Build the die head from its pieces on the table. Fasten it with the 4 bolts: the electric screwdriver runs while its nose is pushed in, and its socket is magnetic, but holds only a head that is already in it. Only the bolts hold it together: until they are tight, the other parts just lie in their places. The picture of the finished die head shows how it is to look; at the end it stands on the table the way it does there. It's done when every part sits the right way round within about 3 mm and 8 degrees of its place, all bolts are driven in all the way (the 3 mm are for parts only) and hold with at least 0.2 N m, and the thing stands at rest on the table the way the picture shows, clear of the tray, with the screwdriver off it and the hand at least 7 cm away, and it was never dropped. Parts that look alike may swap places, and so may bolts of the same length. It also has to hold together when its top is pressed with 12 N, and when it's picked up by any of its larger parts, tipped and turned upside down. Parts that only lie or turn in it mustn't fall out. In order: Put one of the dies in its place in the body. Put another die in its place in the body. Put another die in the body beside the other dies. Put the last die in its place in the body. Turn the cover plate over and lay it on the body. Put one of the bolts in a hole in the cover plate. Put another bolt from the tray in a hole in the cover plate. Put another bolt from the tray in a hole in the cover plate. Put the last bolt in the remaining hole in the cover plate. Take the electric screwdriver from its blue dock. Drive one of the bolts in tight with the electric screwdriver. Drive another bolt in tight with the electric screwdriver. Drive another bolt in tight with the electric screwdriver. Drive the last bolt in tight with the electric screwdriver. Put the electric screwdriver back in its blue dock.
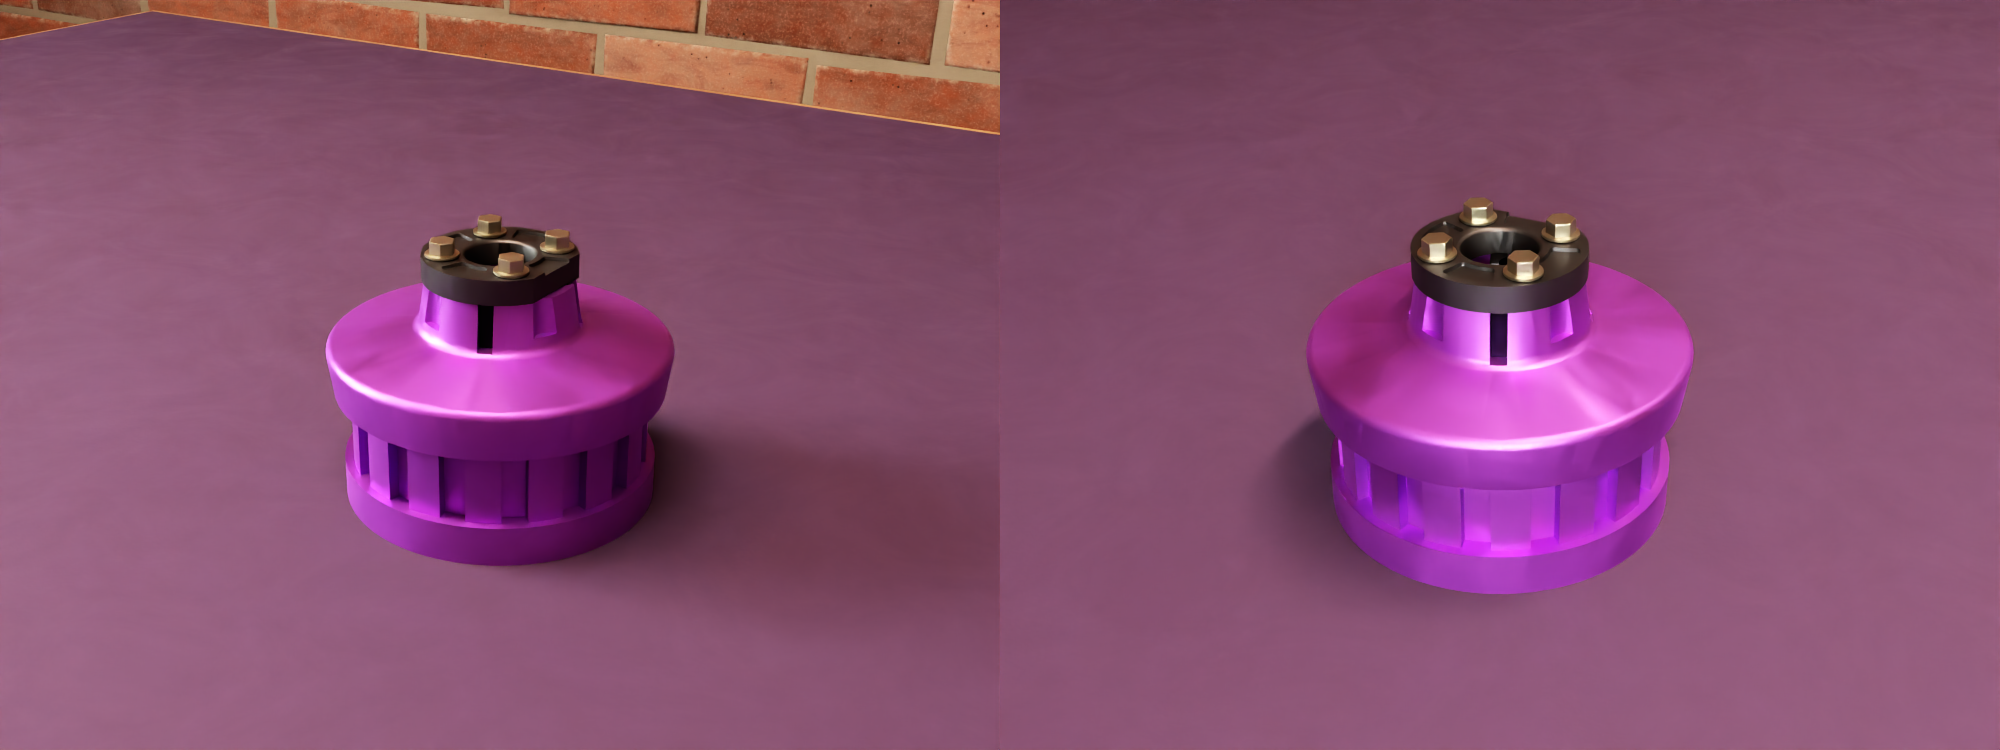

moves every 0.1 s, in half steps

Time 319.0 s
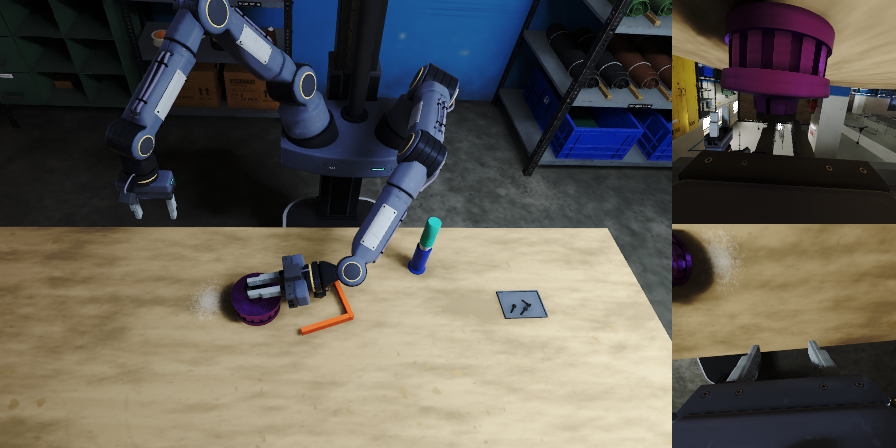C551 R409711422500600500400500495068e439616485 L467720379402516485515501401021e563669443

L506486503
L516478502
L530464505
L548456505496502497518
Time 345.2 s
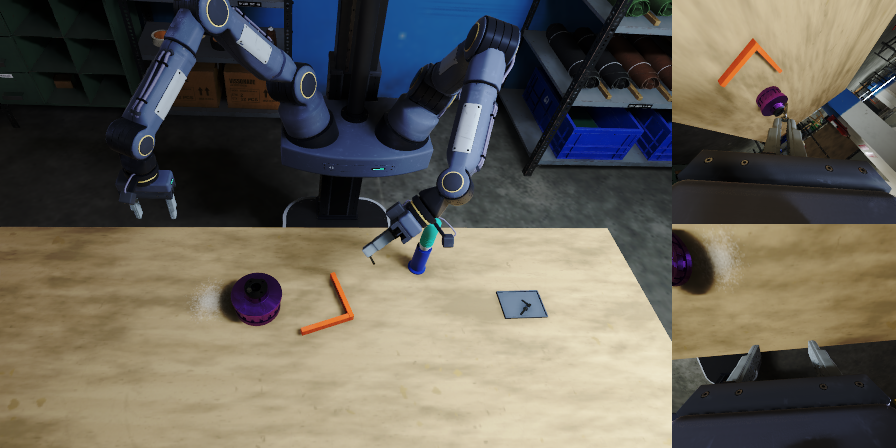C551 R409711422500600500400500495068e439616485 L528695390426559469487441420007e590615469

L388512503528472545500
L388514505530474545500
L394514506530476545500e487550453
L396514506532478545500
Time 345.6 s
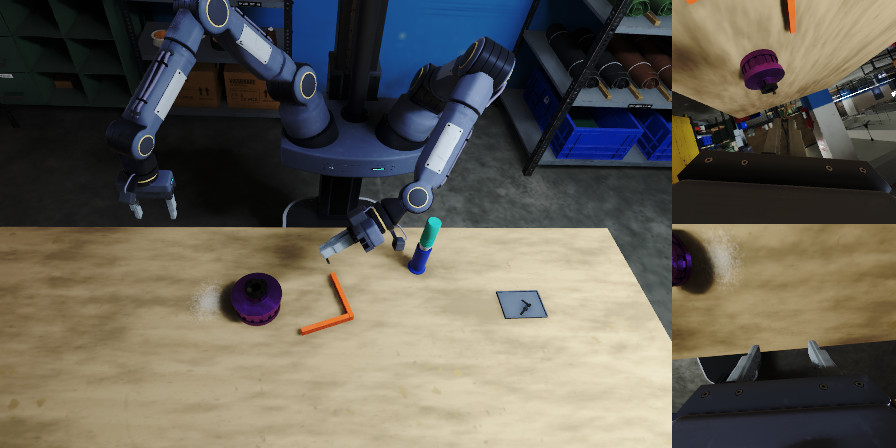C551 R409711422500600500400500495068e439616485 L505698390416541464519460410007e588623461

L396514506531480547500
L401516501530484545500
L406518496527488538500
L417522489520492529500
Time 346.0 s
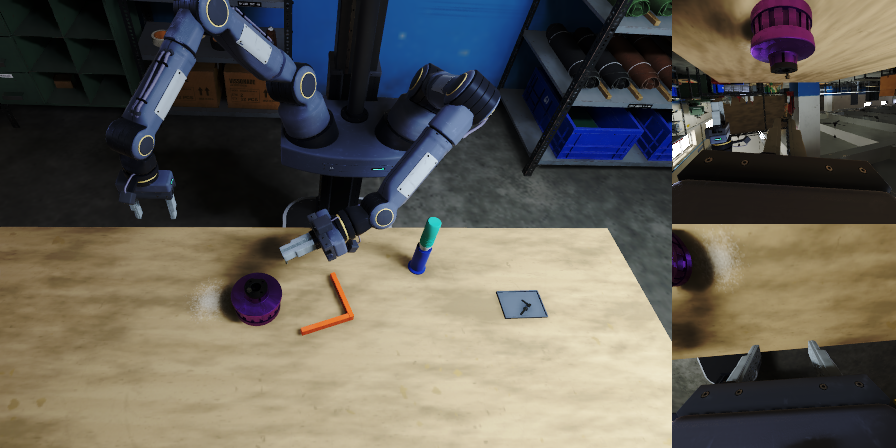C551 R409711422500600500400500495068e439616485 L484702391411524461537489408007e582637451

L427530487513496520500
L444536485506498513500
L458536485
L468534487
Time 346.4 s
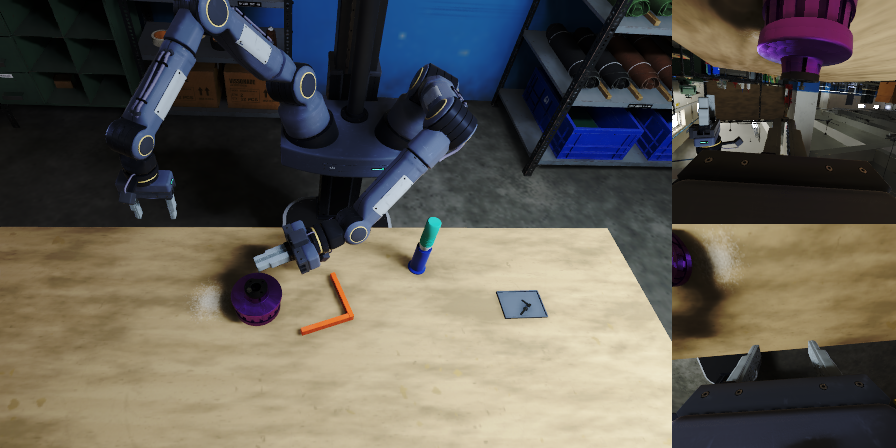C551 R409711422500600500400500495068e439616485 L471710388409517461540500408007e573650446

L477528490
L484520496
L492512499
L496506501
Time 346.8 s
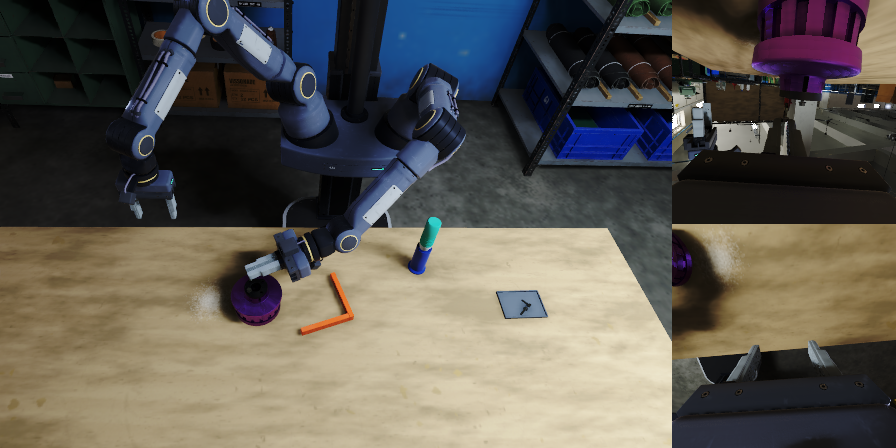C551 R409711422500600500400500495068e439616485 L466715386409517461540500408007e569655445

hold
hold
L502498502
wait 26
L504498503502500500500
L503500505
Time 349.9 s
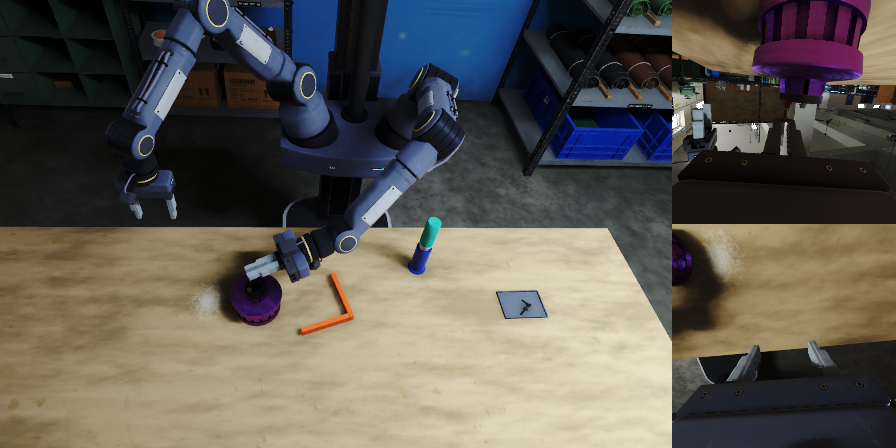C551 R409711422500600500400500495068e439616485 L466715386410517461540500408007e569655445

L503502505
L501504504500500502500
L501504504
L501504504
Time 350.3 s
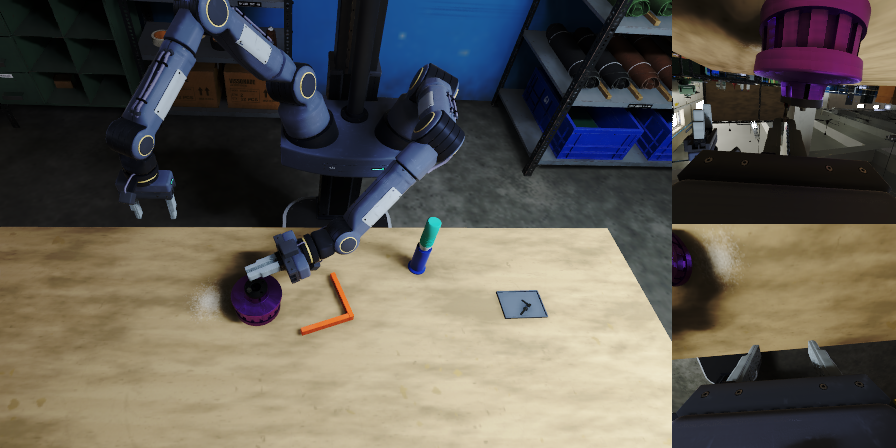C551 R409711422500600500400500495068e439616485 L466716386409516461540501408007e569656444

L501504504
L501504504502500500500
L502506502
L502506502
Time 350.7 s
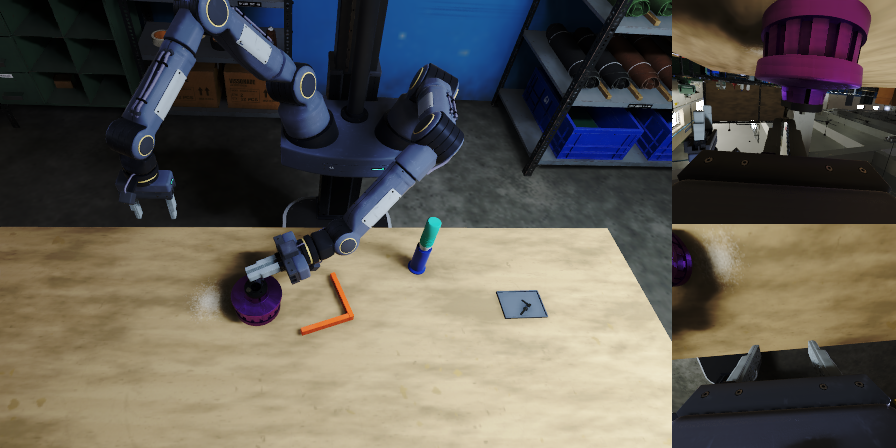C551 R409711422500600500400500495068e439616485 L466718387409517461540502408007e569657444

L502508502
L502508502e492504501
L501506504
L501502504
